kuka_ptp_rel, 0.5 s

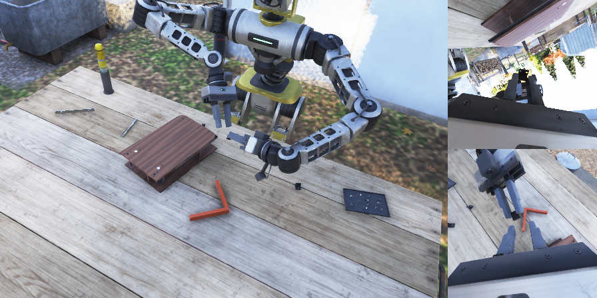R joints 109 31 -110 124 -129 47 -132, 438 21 226, 54 49 -68, 82 -48 31, 29. L joints 75 43 -90 78 -18 69 43, 457 72 208, -28 -93 -23, 70 -36 62, 19. Torso joints 381. Base. Camera 1190 372 921, -65 -30 -70, -46 88 6

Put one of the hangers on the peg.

R: PTP_REL {A1 -1.84, A2 6.28, A3 4.55, A4 0.64, A5 12.61, A6 4.08, A7 20.37}
L: PTP_REL {A1 6.43, A2 -0.07, A3 -3.30, A4 11.00, A5 -14.47, A6 -9.51, A7 -12.00}
L: GRIP(12.2)
SET_torso({t1 -4.4})
